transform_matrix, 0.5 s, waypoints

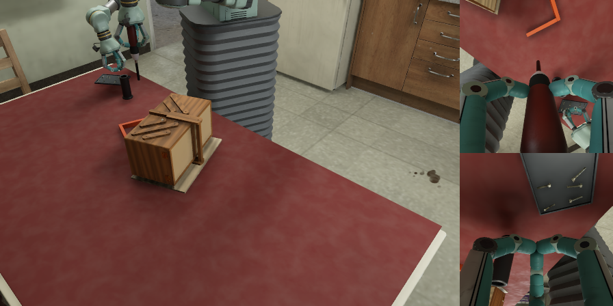R 503 -142 82, -18 23 -96, -97 -22 13, 2, tips 0 -9 133, 7 5 133, -7 5 133. L 448 145 296, 3 1 -100, 99 16 3, 27, tips 0 26 132, 17 -8 131, -17 -8 131. Base. Camera 627 1545 835, -29 -74 -61, -93 38 -1
right matrix: 0.185 -0.966 -0.181 0.503 -0.948 -0.224 0.226 -0.142 -0.259 0.130 -0.957 0.082; gripper: 0.002; thumb: 0.000 -0.009 0.133; index: 0.007 0.005 0.133; middle: -0.007 0.005 0.133
left matrix: -0.161 0.987 0.026 0.448 0.987 0.161 0.013 0.145 0.009 0.028 -1.000 0.296; gripper: 0.027; thumb: 0.000 0.026 0.132; index: 0.017 -0.008 0.131; middle: -0.017 -0.008 0.131
base: 0.000 0.000 0.000

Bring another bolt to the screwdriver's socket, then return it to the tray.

right matrix: -0.051 -0.996 -0.068 0.521 -0.997 0.055 -0.059 -0.233 0.063 0.064 -0.996 0.043; gripper: 0.000; thumb: 0.000 -0.008 0.132; index: 0.007 0.004 0.133; middle: -0.007 0.004 0.133
left matrix: -0.161 0.987 0.027 0.448 0.987 0.161 0.012 0.145 0.008 0.028 -1.000 0.297; gripper: 0.012; thumb: 0.000 0.009 0.120; index: -0.001 0.006 0.114; middle: -0.006 0.000 0.123
